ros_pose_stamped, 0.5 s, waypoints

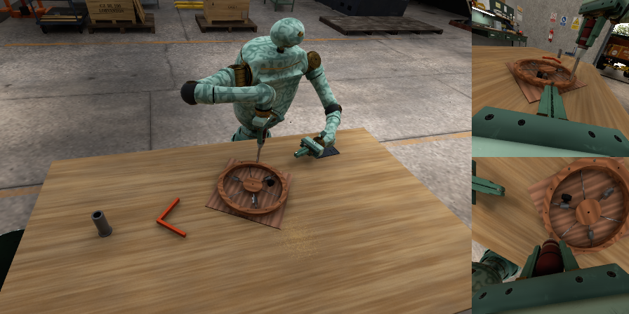R 429 -283 947, 8 5 -100, 52 -85 0, 35. L 502 -110 842, 7 -99 -9, -100 -7 0, 2. Base. Camera 1128 -873 1631, -62 41 -66, 50 86 6
right_pose: {position: {x: 0.4287, y: -0.2834, z: 0.9469}, orientation: {x: -0.961, y: -0.272, z: -0.047, w: 0.013}}
right_gripper: {position: 0.0347}
left_pose: {position: {x: 0.5021, y: -0.1096, z: 0.8415}, orientation: {x: 0.539, y: -0.504, z: 0.493, w: 0.461}}
left_gripper: {position: 0.0017}
base: {forward: 0.0000, left: 0.0000, turn_left: 0.000}

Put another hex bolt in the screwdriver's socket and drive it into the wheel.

right_pose: {position: {x: 0.4210, y: -0.2965, z: 0.9590}, orientation: {x: -0.962, y: -0.269, z: -0.048, w: 0.013}}
right_gripper: {position: 0.0247}
left_pose: {position: {x: 0.5019, y: -0.1096, z: 0.8415}, orientation: {x: 0.539, y: -0.504, z: 0.493, w: 0.460}}
left_gripper: {position: 0.0000}
